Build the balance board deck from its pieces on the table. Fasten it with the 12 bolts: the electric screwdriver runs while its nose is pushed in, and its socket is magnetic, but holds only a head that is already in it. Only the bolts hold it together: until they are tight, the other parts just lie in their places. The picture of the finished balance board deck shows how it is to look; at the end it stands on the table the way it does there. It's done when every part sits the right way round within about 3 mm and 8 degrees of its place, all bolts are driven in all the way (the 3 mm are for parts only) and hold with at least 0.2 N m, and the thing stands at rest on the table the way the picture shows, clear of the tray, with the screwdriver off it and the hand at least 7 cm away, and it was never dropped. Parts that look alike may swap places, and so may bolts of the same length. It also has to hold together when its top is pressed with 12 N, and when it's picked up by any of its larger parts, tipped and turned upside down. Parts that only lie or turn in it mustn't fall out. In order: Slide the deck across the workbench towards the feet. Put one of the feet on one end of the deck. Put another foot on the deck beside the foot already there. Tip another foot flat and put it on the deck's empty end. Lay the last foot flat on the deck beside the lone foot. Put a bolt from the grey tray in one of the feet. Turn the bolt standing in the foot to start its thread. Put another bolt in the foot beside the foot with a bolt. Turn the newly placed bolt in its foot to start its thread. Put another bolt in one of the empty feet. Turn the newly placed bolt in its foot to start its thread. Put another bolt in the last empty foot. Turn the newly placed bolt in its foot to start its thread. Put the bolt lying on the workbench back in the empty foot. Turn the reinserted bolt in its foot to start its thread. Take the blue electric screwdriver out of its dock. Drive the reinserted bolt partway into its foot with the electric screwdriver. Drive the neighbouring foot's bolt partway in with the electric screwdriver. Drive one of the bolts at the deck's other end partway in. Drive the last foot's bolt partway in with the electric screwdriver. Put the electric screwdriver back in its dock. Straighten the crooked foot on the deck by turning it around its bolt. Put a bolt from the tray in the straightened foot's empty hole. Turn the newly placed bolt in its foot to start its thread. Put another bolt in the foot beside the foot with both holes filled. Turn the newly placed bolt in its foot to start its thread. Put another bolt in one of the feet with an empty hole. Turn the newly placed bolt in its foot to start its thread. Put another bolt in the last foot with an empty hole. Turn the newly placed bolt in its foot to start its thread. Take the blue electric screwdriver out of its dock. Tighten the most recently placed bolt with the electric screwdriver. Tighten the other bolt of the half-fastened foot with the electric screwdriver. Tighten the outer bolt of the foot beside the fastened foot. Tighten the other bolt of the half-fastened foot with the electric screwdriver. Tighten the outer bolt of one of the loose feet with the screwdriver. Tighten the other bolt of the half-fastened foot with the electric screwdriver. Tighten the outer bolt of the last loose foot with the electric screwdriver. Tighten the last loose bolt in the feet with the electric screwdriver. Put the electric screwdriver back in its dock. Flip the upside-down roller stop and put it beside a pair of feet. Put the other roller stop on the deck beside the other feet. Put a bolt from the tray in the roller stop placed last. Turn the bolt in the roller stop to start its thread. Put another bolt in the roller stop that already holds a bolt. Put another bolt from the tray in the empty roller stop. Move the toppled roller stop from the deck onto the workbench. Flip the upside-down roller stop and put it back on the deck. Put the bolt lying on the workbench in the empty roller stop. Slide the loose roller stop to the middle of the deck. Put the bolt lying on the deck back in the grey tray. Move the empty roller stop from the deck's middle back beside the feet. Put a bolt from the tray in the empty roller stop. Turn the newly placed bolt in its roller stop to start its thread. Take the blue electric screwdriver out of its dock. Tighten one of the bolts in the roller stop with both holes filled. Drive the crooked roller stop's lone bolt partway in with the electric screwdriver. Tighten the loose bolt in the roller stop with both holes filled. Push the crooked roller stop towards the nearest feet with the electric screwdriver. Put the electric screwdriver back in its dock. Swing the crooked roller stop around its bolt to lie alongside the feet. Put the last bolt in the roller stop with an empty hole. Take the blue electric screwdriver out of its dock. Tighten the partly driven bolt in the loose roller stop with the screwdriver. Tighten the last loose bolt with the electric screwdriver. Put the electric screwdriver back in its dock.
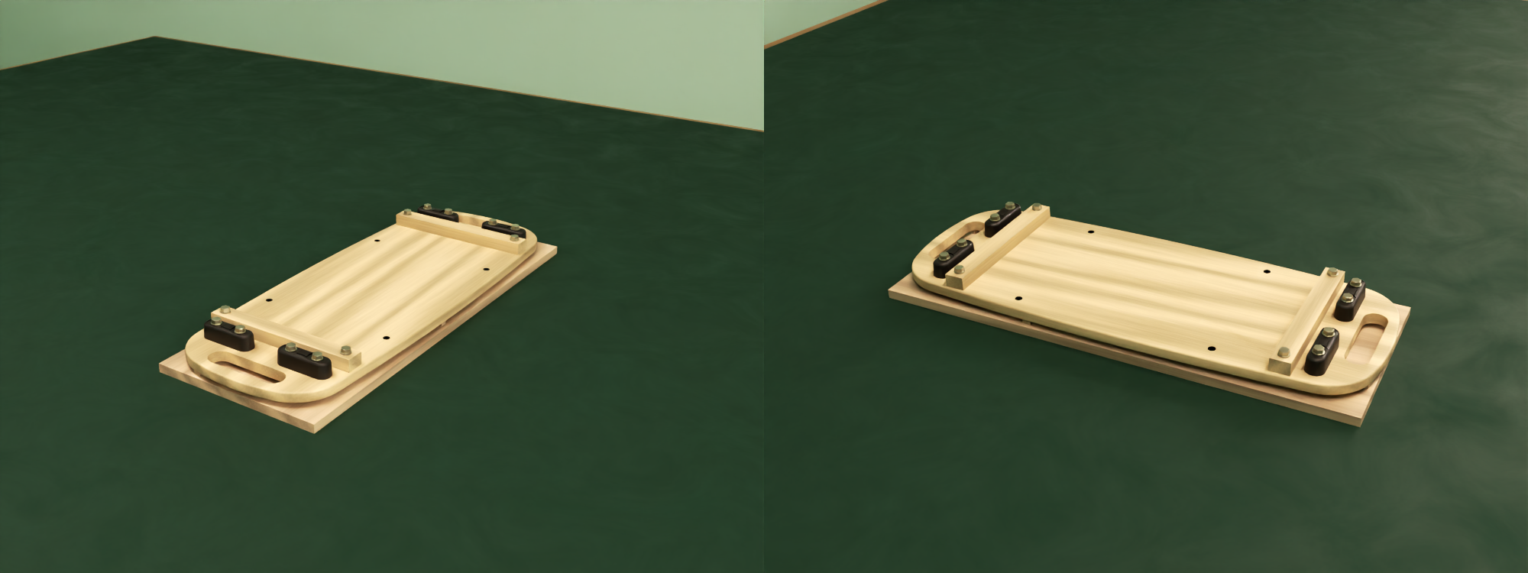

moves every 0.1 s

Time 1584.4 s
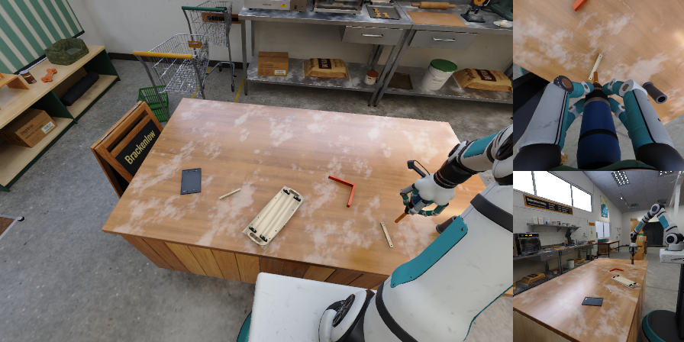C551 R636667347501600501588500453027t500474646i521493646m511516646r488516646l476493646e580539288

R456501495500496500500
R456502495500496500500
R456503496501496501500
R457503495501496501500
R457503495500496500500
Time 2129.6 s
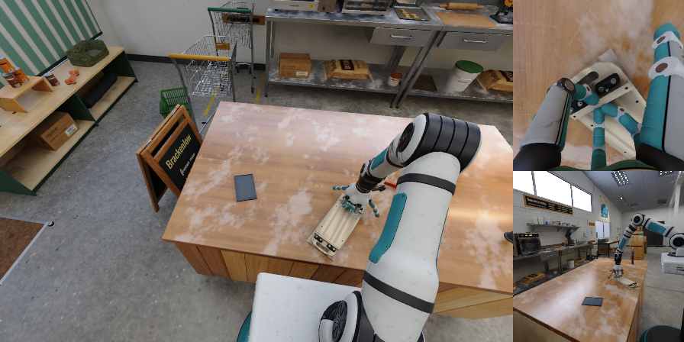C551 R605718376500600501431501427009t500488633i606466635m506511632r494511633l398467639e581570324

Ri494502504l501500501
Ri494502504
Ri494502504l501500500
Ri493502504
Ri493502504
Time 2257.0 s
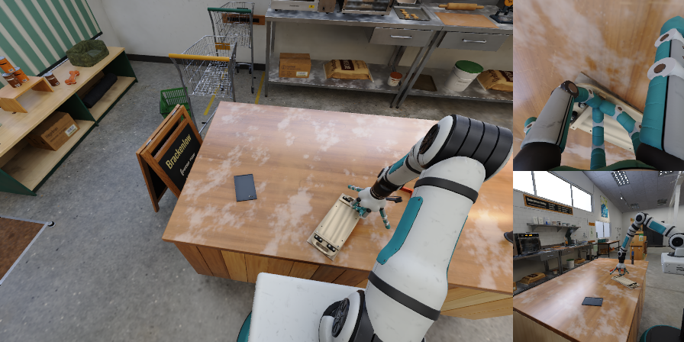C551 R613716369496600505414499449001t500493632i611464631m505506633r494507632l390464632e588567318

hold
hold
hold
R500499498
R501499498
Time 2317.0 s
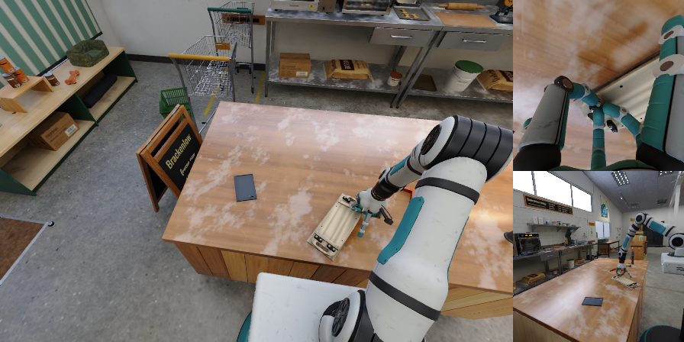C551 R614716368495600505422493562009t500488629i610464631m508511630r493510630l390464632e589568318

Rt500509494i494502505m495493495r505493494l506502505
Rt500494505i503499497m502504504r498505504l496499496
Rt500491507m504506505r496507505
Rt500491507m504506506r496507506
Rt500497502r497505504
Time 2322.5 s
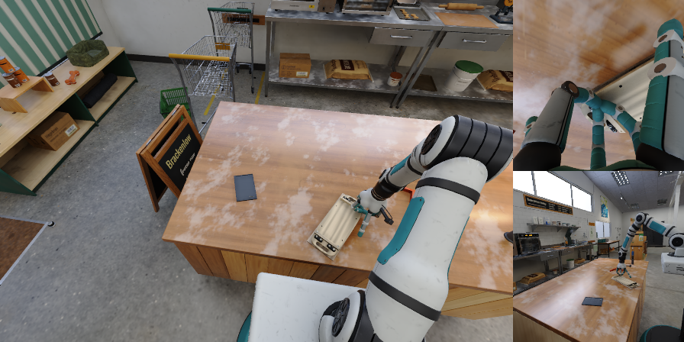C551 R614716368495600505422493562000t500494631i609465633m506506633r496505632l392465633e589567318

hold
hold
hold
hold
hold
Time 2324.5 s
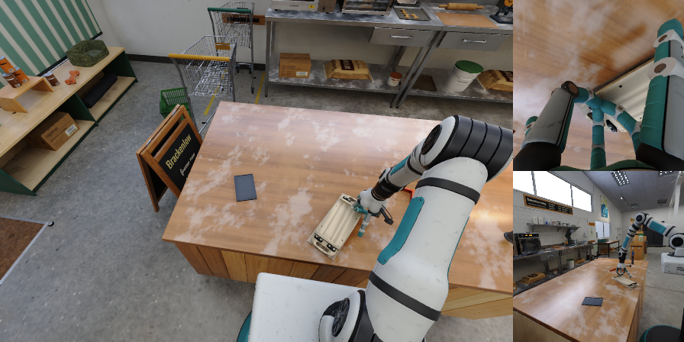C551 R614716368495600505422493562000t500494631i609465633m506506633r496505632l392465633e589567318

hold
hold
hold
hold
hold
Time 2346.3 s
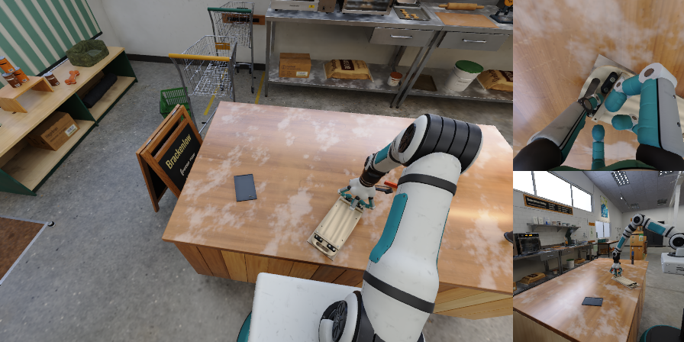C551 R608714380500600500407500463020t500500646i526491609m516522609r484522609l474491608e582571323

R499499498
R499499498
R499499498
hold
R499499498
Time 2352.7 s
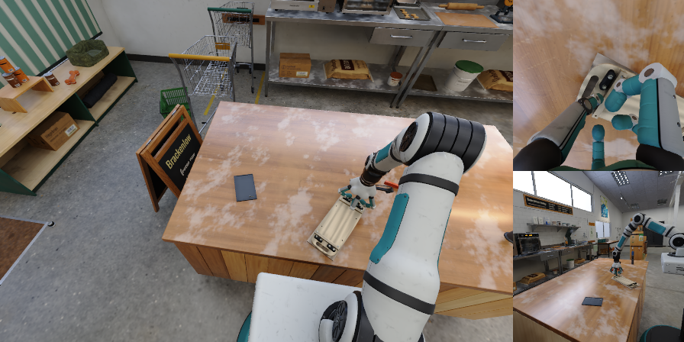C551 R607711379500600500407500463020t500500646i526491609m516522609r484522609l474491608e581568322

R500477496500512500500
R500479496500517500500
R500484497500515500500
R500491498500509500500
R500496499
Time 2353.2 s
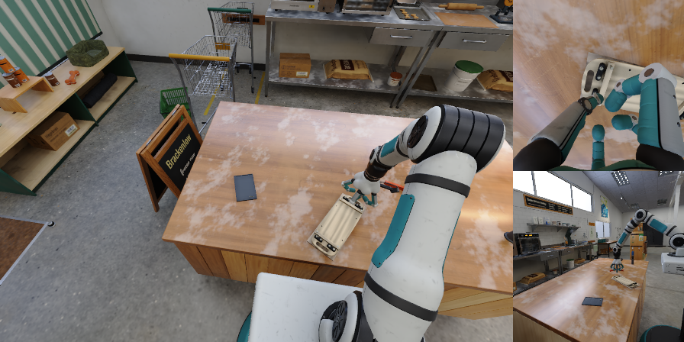C551 R608702378500600500401500485020t500500646i526491609m516522609r484522609l474491608e580562318

hold
R500499499
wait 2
Rt500498501i501500501m500500501r500500501l500500502
Rt500482507i509497517m503504515r497504515l491497518
Rt500451510i537488535m515520533r485521533l462488535
Rt500428504i569478528m530541536r470541536l433479530
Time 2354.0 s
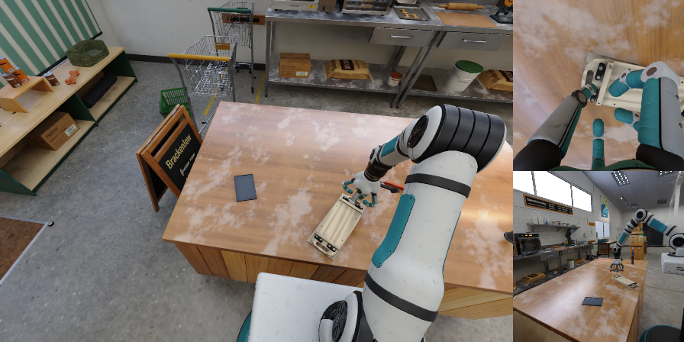C551 R608702378500600500401500485056t500470656i544486636m523531632r477532633l455485636e580562318

Rt500430494i569478510m531543523r469543523l427477507
Ri553483489l446482487
Ri527491486m509513500l474491486
Rt500492497m505507499r495507499l489496491
Ri505498495
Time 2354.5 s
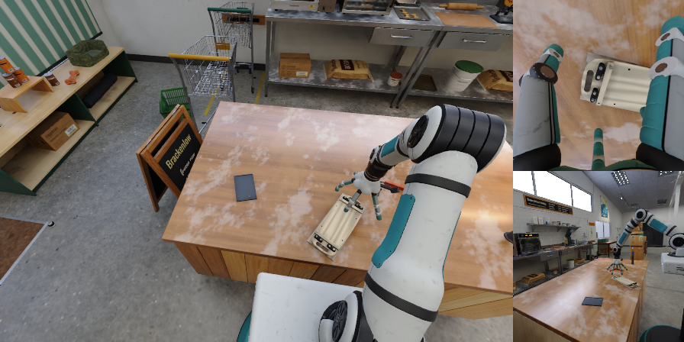C551 R608702378500600500401500485158t500412647i611464631m551570647r449570647l389464631e580562318

Rt500498499
R500500498500503500500t500503500i501500499m498498500r502498500
R500502496500512500500t500507500m496495500r504494500
R500504494500518500500t500510500m494492500r506492500
R500503495500515500500t500511499m494492499r506492499
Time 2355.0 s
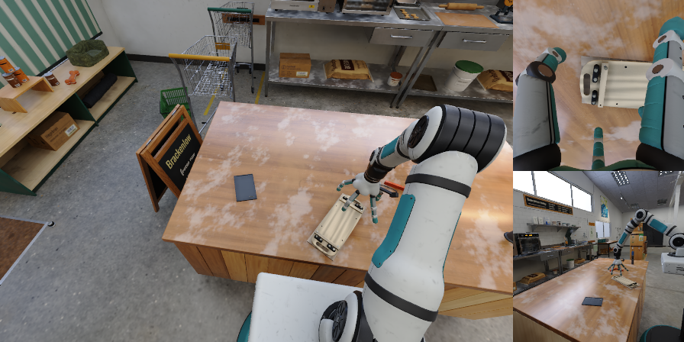C551 R607704377500600500400500503146t500418647i611464631m548566647r452565647l387463629e580562318

R499501497500509500500t500509499m494491499r506492499
R499500498500504500500t500507500m494492500r506492500
R500499499t500505500m494491500r506491500
Rt500506500m493491500r507491500
Rt500507500m493490500r507491500
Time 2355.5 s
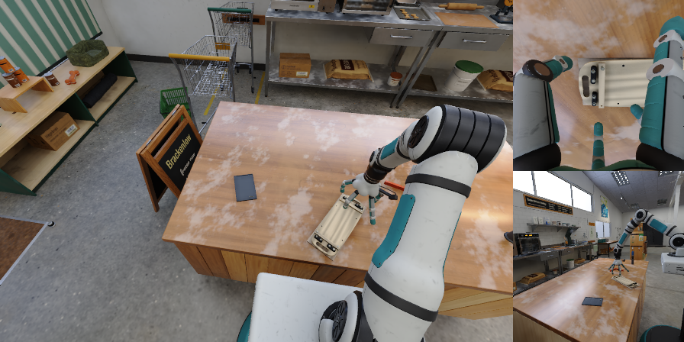C551 R607704376500600500400500509117t500430647i611464631m538552647r462553647l387463629e580562318

Rt500508500m493491500r507491500
Rt500508500m493491500r507491500
Rt500508500m493490500r507490500
Rt500508500m493490500r507490500
Rt500508500m493490497r507490497
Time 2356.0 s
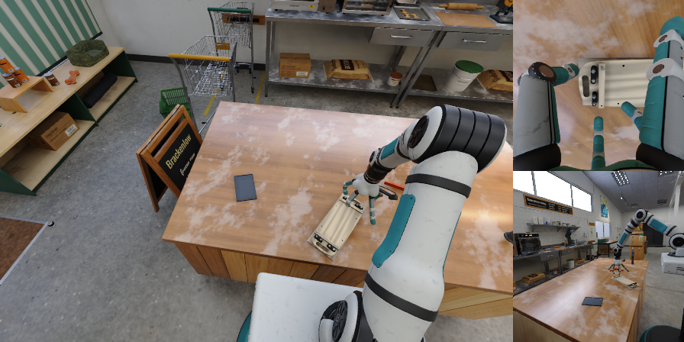C551 R607704376500600500400500509090t500441647i611464631m529540647r471540647l387463629e580562318

Rt500509500m493490493r507490493
Rt500510500m493491490r507491490
Rt500511500m494491489r506491489
Rt500511495m494492492r506492492
Rt500511492m494492496r506492496
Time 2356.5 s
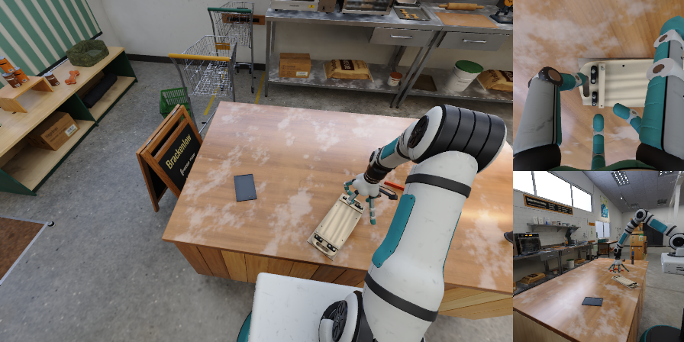C551 R607704376500600500400500509055t500456646i611464631m519526634r481526634l387463629e580562318

Rt500511488m494492498r506492498
Rt500511490m497495499r503495499
Rt500511494m497496500r503496500
Rt500508497
Rt500506499
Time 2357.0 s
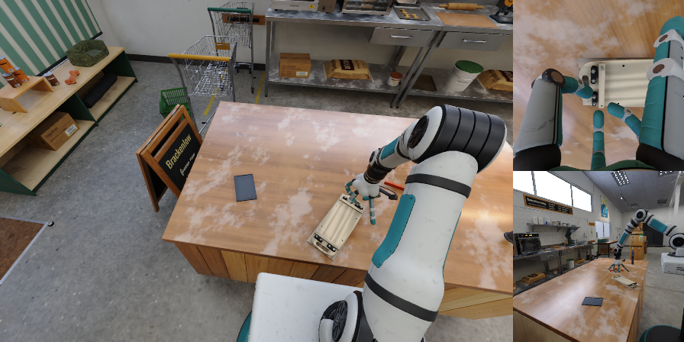C551 R607704376500600500400500509030t500474633i611464631m513518633r487518633l387463629e580562318

Rt500505500r501499500
Rt500502500
Rt500502500i502499497m500501500r499500500
Rr499500500
Ri503499497
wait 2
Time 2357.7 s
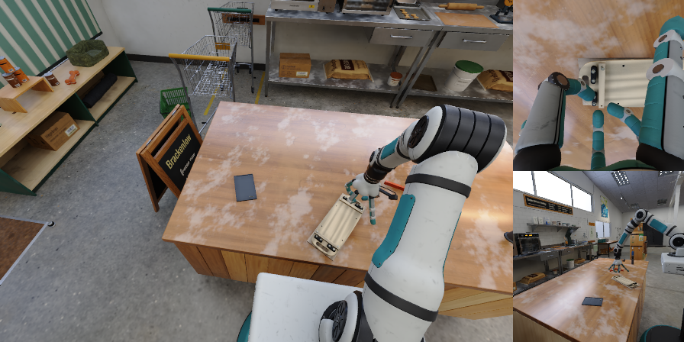C551 R607704376500600500400500509028t500478633i611464631m513518633r487517633l387463629e580562318

Ri503499497
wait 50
Ri501500499m500499500r501500500
R503503495501501500500t500504500m498496500r503497500
R507508490502502501500t500505500m497495500r504496500
R510512487503503502500t500505500
R511513485503503503500t500502498m498497498r502497498l501500501
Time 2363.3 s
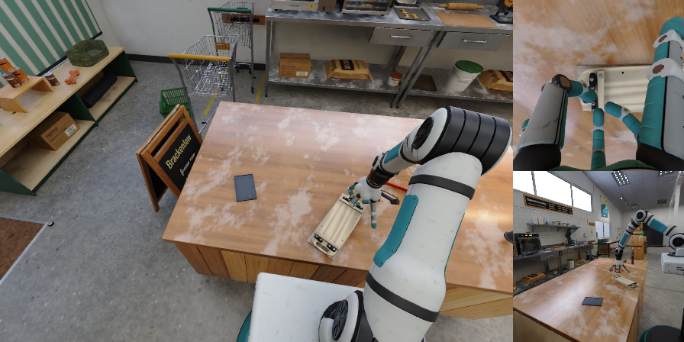C551 R609706374499600502401499511020t500482633i611464631m511515633r489515633l387463629e583563317

R510513486503503502500t500508495i499500500m495493495r505493495l504501504
R509512488502502502500t500501501i503499497m500499500r500499500l499500500
R505510491501501501500t500500502l499500499
R502508496t500497503i504499496m502503502
R500504499i504499496
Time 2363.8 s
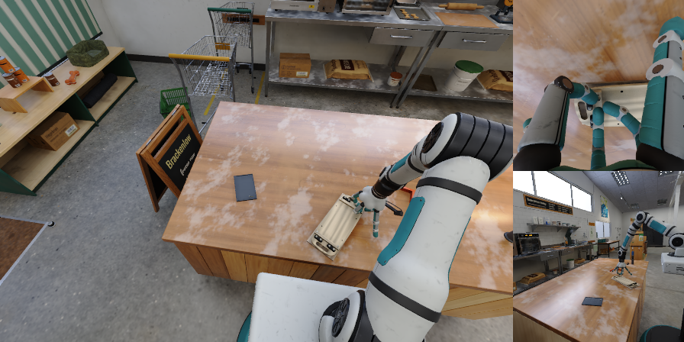C551 R613714368496600506401495515014t500485632i611464631m509512632r491512632l389464631e587566317

R500501500i503499497l497499497
hold
hold
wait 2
R500500499
R500501499
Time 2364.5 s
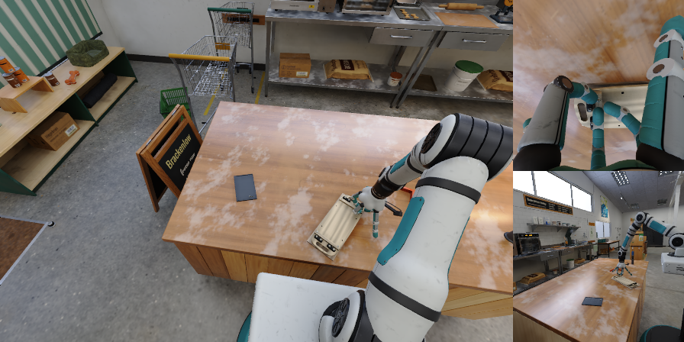C551 R613714369496600506401495515015t500484633i611464631m510513632r491512633l388464630e588566317

R500502499
R500502499
R500502499
R500502500
R500502500
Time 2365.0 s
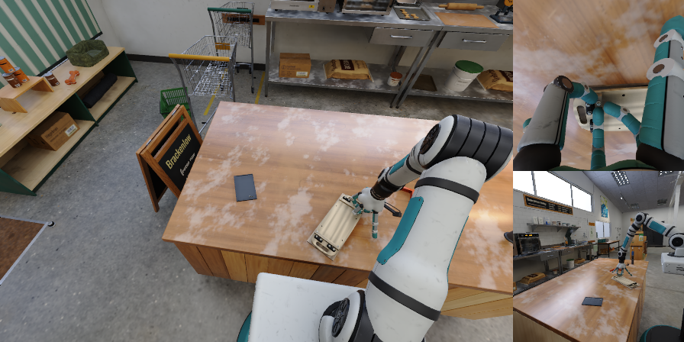C551 R613716369496600506401495515015t500484633i611464631m510513632r491512633l388464630e588567318

hold
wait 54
Rt500501500i502499498m499499500r501499500l499500499
Rt500505500m497497500r503496500
Rm497496500
Rt500505500m497496500r503496500
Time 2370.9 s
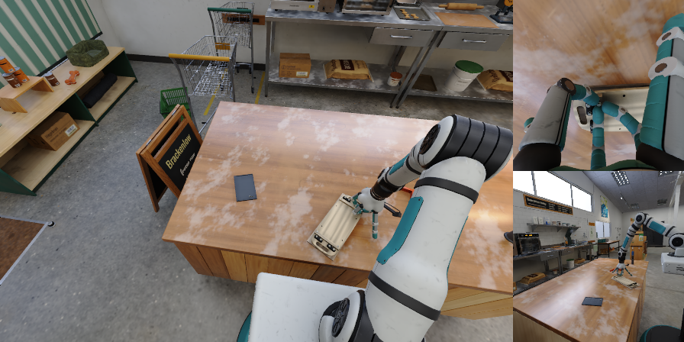C551 R613716369496600506401495515009t500488633i612463630m508511633r493510633l389464631e588568318

Rt500505500m497496500r503496500
Rt500505500m497496500r503496500
R500499499t500505500m497496500r504495501
Rt500499500m496494501r504496501
Rt500501499i499500500m498498498r502499498
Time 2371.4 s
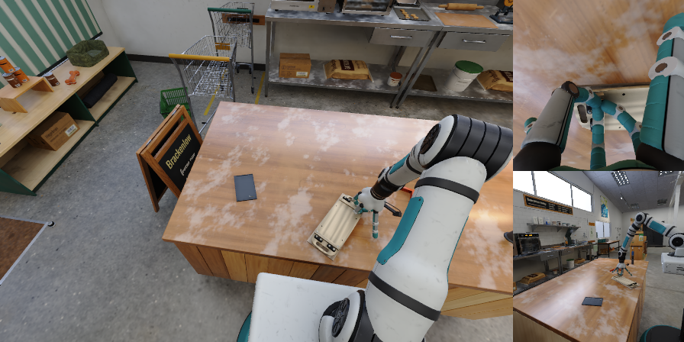C551 R614715369496600506401495515000t500492633i613463629m506506635r495504635l390464632e588567318

Rt500502499i499500501m497498497r502499497l499500499
Ri498501501
hold
Rl499499499
Ri499500501
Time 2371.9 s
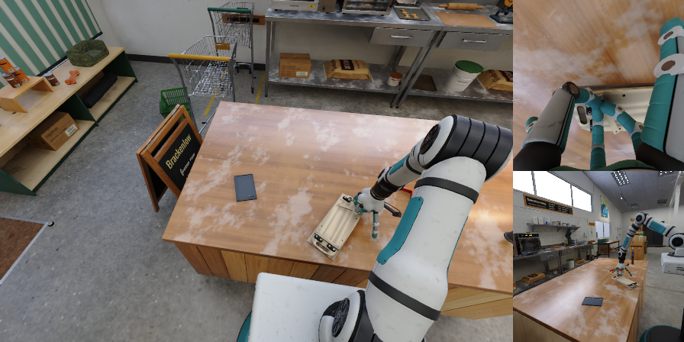C551 R614716369496600506401495515000t500495632i610465631m505507633r495505632l391465633e588567318

hold
Ri499500501
Ri498501501
hold
hold
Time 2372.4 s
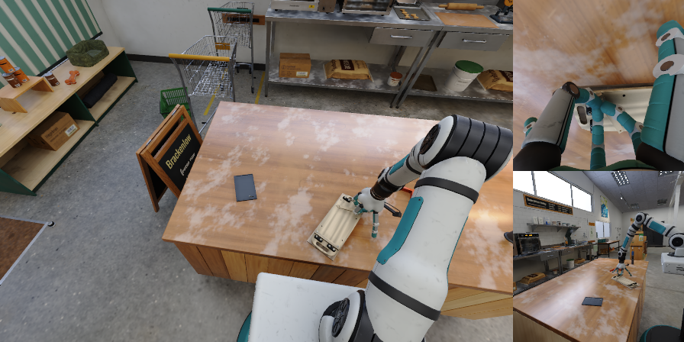C551 R614716369496600506401495515000t500495632i607465633m505507633r495505632l390464632e588567318

hold
Ri501499500
hold
hold
hold
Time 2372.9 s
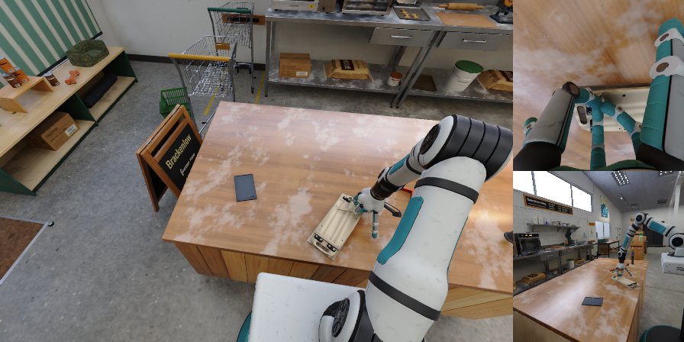C551 R614716369496600506401495515000t500495632i609464633m505507633r495505632l390464632e588567318

hold
hold
hold
hold
hold
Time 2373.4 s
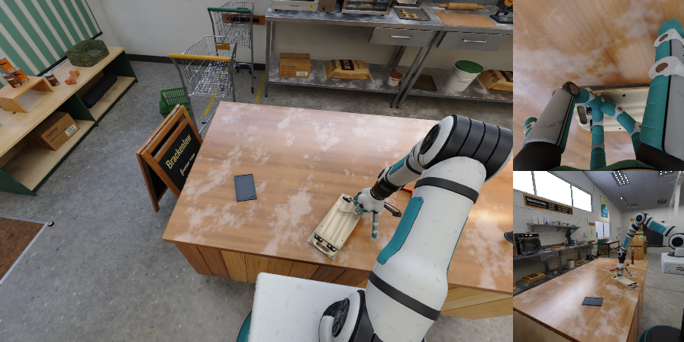C551 R614716369496600506401495515000t500495632i609464633m505507633r495505632l390464632e588567318

hold
hold
hold
hold
hold
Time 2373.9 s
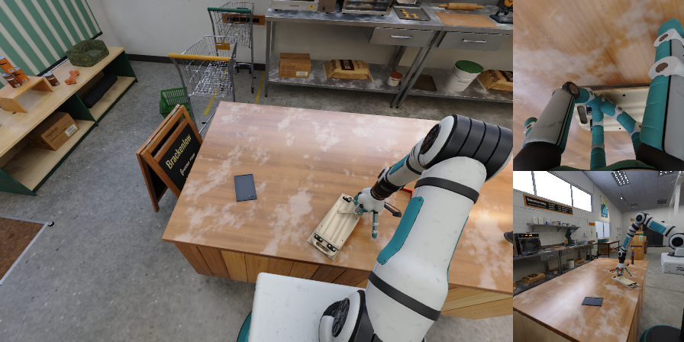C551 R614716369496600506401495515000t500495632i609464633m505507633r495505632l390464632e588567318

hold
hold
hold
hold
hold
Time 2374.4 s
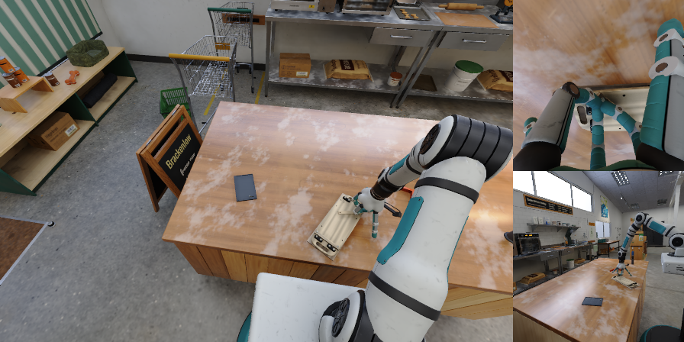C551 R614716369496600506401495515000t500495632i609464633m505506633r495505632l390464632e588567318

hold
hold
hold
hold
hold
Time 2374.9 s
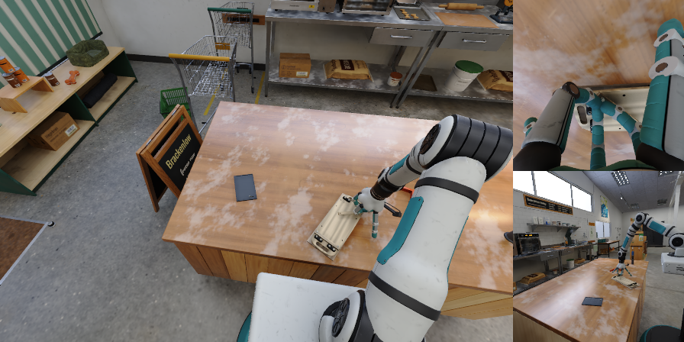C551 R614716369496600506401495515000t500495632i609464633m505507633r495505632l390464632e588567318

hold
hold
hold
hold
hold
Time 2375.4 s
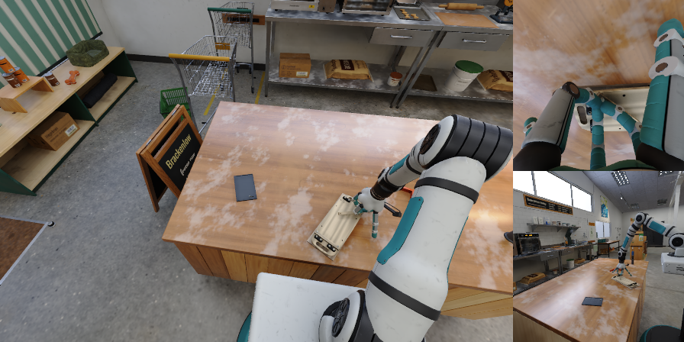C551 R614716369496600506401495515000t500495632i609464633m505507633r495505632l390464632e588567318

hold
hold
hold
hold
hold
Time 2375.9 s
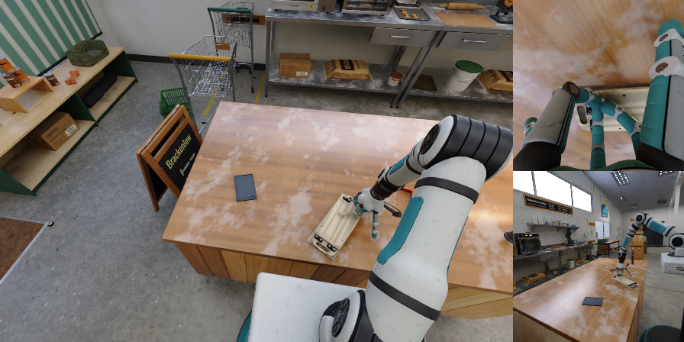C551 R614716369496600506401495515000t500495632i609464633m505507633r495505632l390464632e588567318

hold
hold
hold
hold
hold
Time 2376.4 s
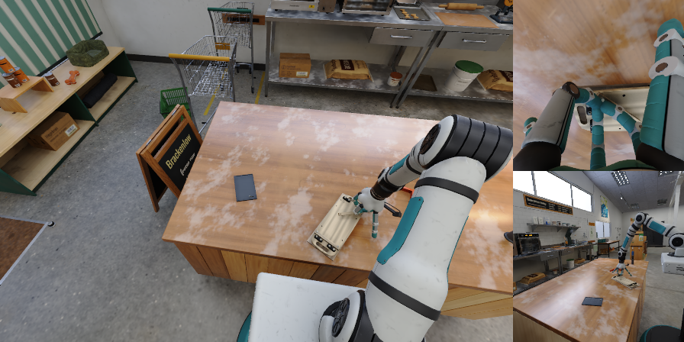C551 R614716369496600506401495515000t500495632i609464633m505507633r495505632l390464632e588567318

hold
hold
hold
hold
hold
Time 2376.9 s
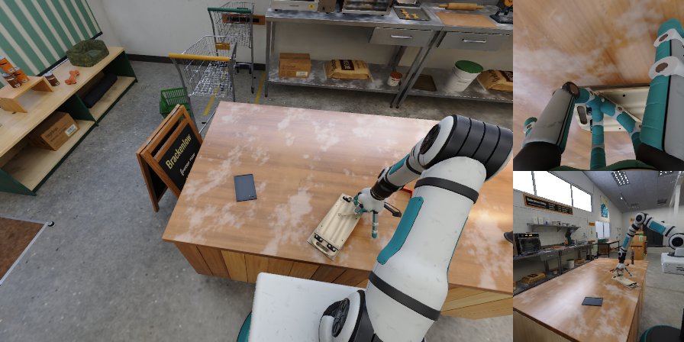C551 R614716369496600506401495515000t500495632i609464633m505506633r495505632l390464632e588567318

hold
hold
hold
hold
hold
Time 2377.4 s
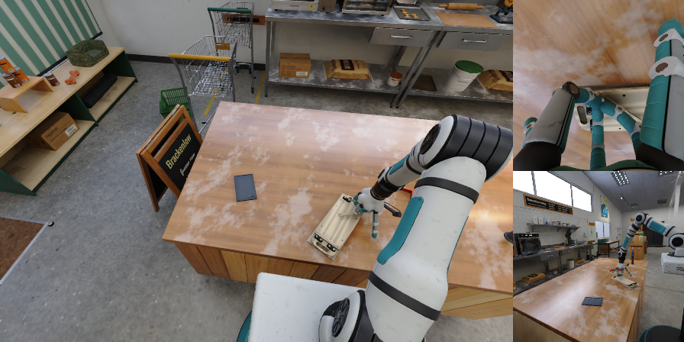C551 R614716369496600506401495515000t500494632i609464633m505507633r495505632l390464632e588567318

hold
hold
hold
hold
hold
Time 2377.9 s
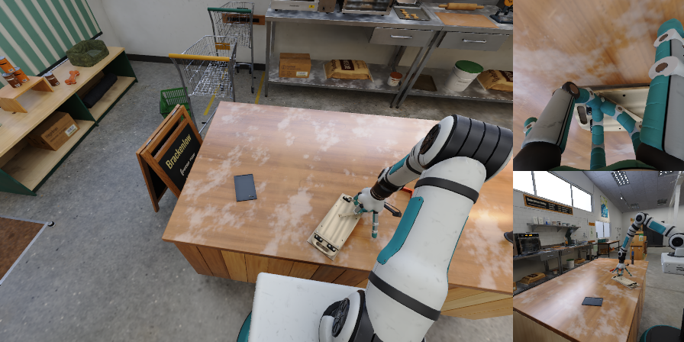C551 R614716369496600506401495515000t500494632i609464633m505507633r495505632l390464632e588567318

Rt500498501i501500499m500500499r501501500
Rt500495501i503499497m501503500r498504500l498500498
Rt500493501i504499496m502504500r497506500
Rt500494500l497499497
Rt500496500
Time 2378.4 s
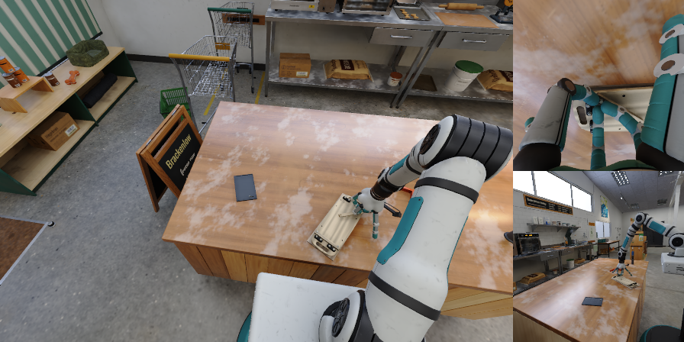C551 R613716369496600506401495515008t500488632i612463629m507510633r493510632l390464632e588567318

Rm501501500
hold
Rt500498500m502502500r499502500
Rt500495500m504505500r497505500
Rt500495500
hold
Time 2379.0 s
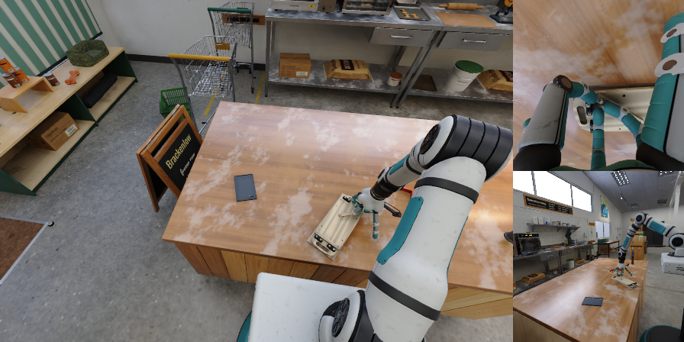C551 R614716369496600506401495515018t500483633i612463629m510514632r490514632l388464630e588567318

hold
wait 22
R500498499
R500496499
R500496499
R500496499
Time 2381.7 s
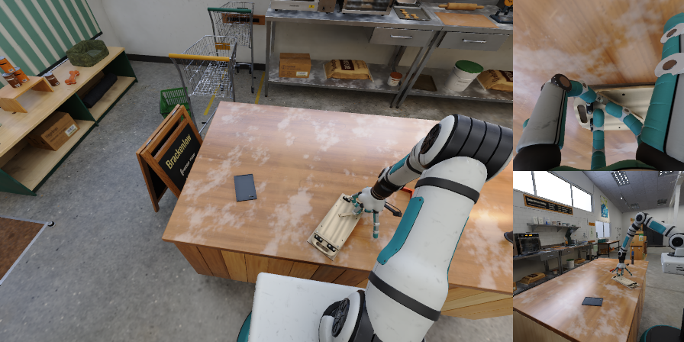C551 R614715369496600506401495515022t500481633i612463629m511515633r489515632l388464630e588567318

R500493499
R499488499t500499500m500501500r499501500
R495483504499499500500t500497500m502502500r498502500
R491480510498498499500t500497500
R489482514497497497500
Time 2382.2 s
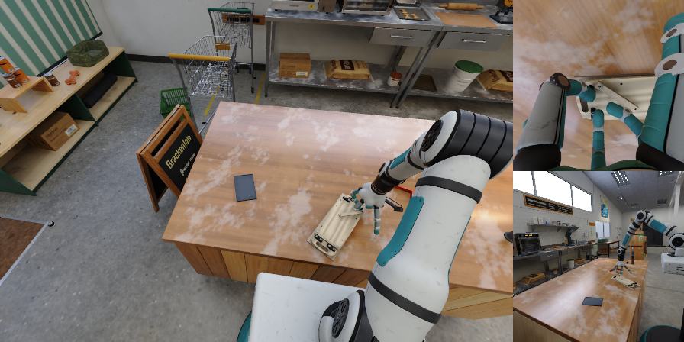C551 R612708371496600504401496513026t500479633i612463629m512517633r488517632l388464630e585563316

R488485515497497497500
R490489512498497498500
R494493508499498499500
R497496503
hold
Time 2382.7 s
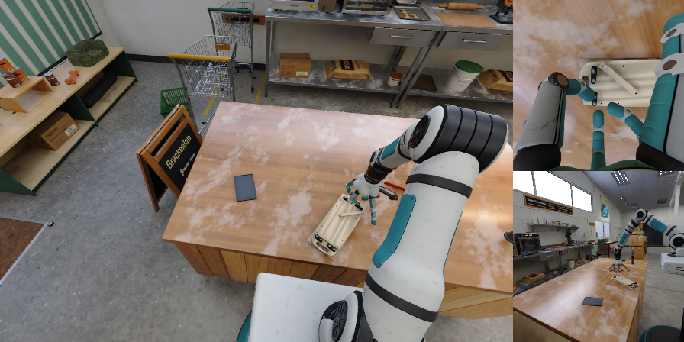C551 R608704376500600501400500509027t500478633i612463629m513517633r487517632l388464630e580562317

R500499499500500500500
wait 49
Rt500500501i499501502l500500499
Rt500507503i480507512m500501495r500501496l519506511
Rt500513511i444518512m499500486r500500486l555518511
Rt500516513i424525489m501502480r498503480l577525487
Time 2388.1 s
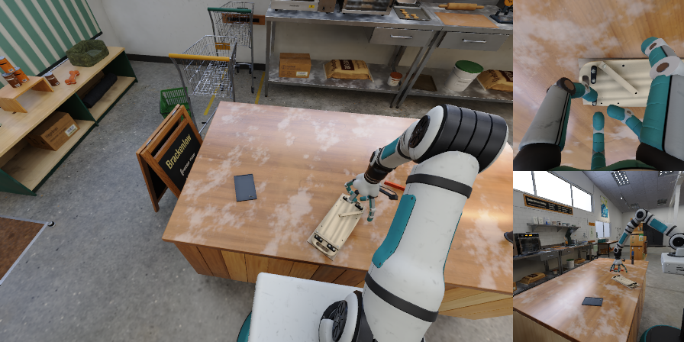C551 R607704376500600501400500509021t500486641i578475644m512517624r488517624l423475645e580562318

Rt500513510i437520469m503504482r497504482l564521467
Rt500510503i465511468m503504492r497504492l535512466
Rt500505500i487504482m503504497r497504497
Rt500504499i495502493m502502497r499502497l504501493
Ri497501497m501501497r499501497
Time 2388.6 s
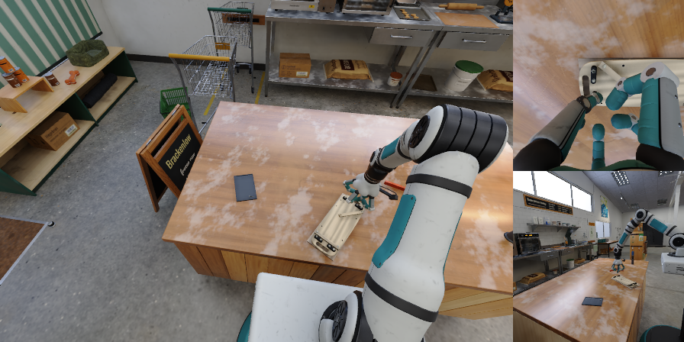C551 R607704376500600501400500509021t500499647i527491609m516522609r484522609l474492609e580562318

Rl501500499
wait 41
R500499499500499500500
R504500492503492499500
R510501483508483499500
R513501477510479498500
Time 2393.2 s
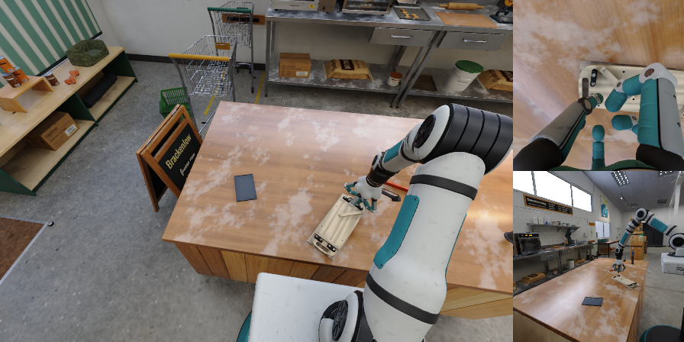C551 R609704373500600506400500497020t500500646i526492609m516522608r484522608l474492608e582560315

R512500477509479498500
R509503481507483498500
R507508489504490498500
R504508495502496499500
hold
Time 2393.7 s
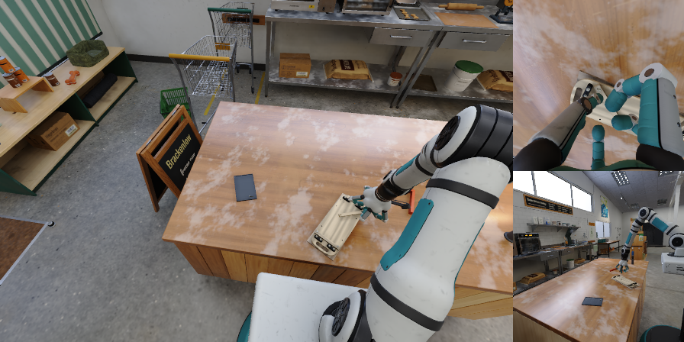C551 R614707366501599517404505472020t500500646i526492609m516522608r484522608l474492608e586558311

hold
hold
hold
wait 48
R499501499
R499505499
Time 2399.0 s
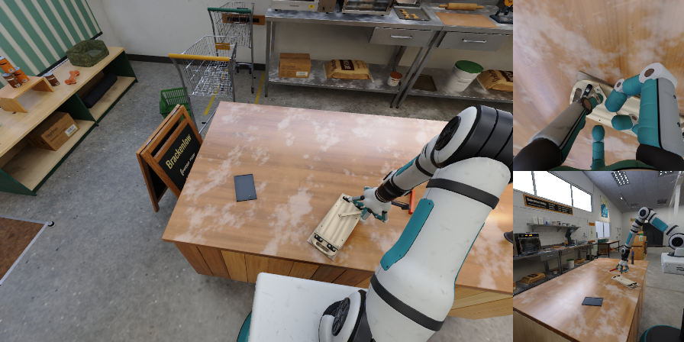C551 R614707366501599517404505472020t500500646i526492609m516522608r484522608l474492608e586558311

R499506499
R499505500
R500503500
R500503500
hold
